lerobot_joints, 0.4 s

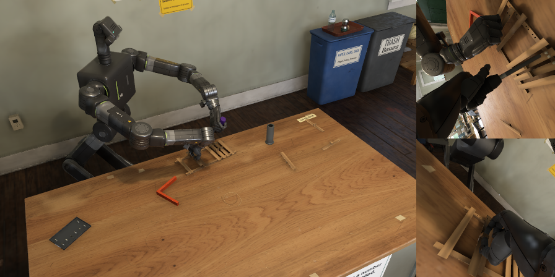R joints 76 24 -87 56 114 -89 -109, 492 -136 796, 0 0 -100, -74 67 0, 0, tips 18 35 107, 19 54 108, 6 44 67, -10 42 59, -21 41 53. L joints 76 13 -73 71 -113 50 107, 644 -43 916, 75 0 -66, 25 93 28, 0, tips 64 -97 79, 21 -31 76, 5 -27 65, -11 -26 61, -29 -45 74. Torso joints 272. Base. Camera 990 -1518 2001, -23 77 -59, 97 26 -5
{"right_j1.pos": 75.9, "right_j2.pos": 23.9, "right_j3.pos": -86.9, "right_j4.pos": 56.2, "right_j5.pos": 114.2, "right_j6.pos": -89.3, "right_j7.pos": -109.1, "right_grip.pos": 0, "right_thumb_x.pos": 17.8, "right_thumb_y.pos": 34.9, "right_thumb_z.pos": 106.6, "right_index_x.pos": 18.8, "right_index_y.pos": 54.1, "right_index_z.pos": 107.6, "right_middle_x.pos": 6.1, "right_middle_y.pos": 44.2, "right_middle_z.pos": 66.6, "right_ring_x.pos": -10.2, "right_ring_y.pos": 41.5, "right_ring_z.pos": 59.2, "right_little_x.pos": -21.3, "right_little_y.pos": 40.9, "right_little_z.pos": 53.5, "left_j1.pos": 76.2, "left_j2.pos": 13.5, "left_j3.pos": -73.1, "left_j4.pos": 70.9, "left_j5.pos": -112.7, "left_j6.pos": 50.4, "left_j7.pos": 107.4, "left_grip.pos": 0, "left_thumb_x.pos": 64.1, "left_thumb_y.pos": -96.6, "left_thumb_z.pos": 78.7, "left_index_x.pos": 21.2, "left_index_y.pos": -30.8, "left_index_z.pos": 76.5, "left_middle_x.pos": 4.8, "left_middle_y.pos": -27.3, "left_middle_z.pos": 64.7, "left_ring_x.pos": -11.4, "left_ring_y.pos": -26.2, "left_ring_z.pos": 61.5, "left_little_x.pos": -28.9, "left_little_y.pos": -45.2, "left_little_z.pos": 74.3, "t1.pos": 272.1, "forward.pos": 0.0, "left.pos": 0.0, "turn_left.pos": 0.0}

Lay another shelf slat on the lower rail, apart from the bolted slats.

{"right_j1.pos": 75.4, "right_j2.pos": 23.2, "right_j3.pos": -87.0, "right_j4.pos": 55.3, "right_j5.pos": 113.9, "right_j6.pos": -89.3, "right_j7.pos": -109.9, "right_grip.pos": 0, "right_thumb_x.pos": 18.5, "right_thumb_y.pos": 37.1, "right_thumb_z.pos": 106.0, "right_index_x.pos": 19.8, "right_index_y.pos": 50.3, "right_index_z.pos": 105.7, "right_middle_x.pos": 6.0, "right_middle_y.pos": 44.3, "right_middle_z.pos": 66.7, "right_ring_x.pos": -10.5, "right_ring_y.pos": 41.3, "right_ring_z.pos": 59.5, "right_little_x.pos": -21.3, "right_little_y.pos": 40.9, "right_little_z.pos": 54.5, "left_j1.pos": 76.3, "left_j2.pos": 13.5, "left_j3.pos": -73.0, "left_j4.pos": 70.8, "left_j5.pos": -112.4, "left_j6.pos": 50.7, "left_j7.pos": 107.4, "left_grip.pos": 0, "left_thumb_x.pos": 64.2, "left_thumb_y.pos": -96.0, "left_thumb_z.pos": 79.8, "left_index_x.pos": 21.5, "left_index_y.pos": -30.6, "left_index_z.pos": 73.1, "left_middle_x.pos": 5.1, "left_middle_y.pos": -28.5, "left_middle_z.pos": 62.0, "left_ring_x.pos": -11.4, "left_ring_y.pos": -27.7, "left_ring_z.pos": 59.9, "left_little_x.pos": -28.9, "left_little_y.pos": -45.1, "left_little_z.pos": 74.0, "t1.pos": 272.1, "forward.pos": 0.0, "left.pos": 0.0, "turn_left.pos": 0.0}
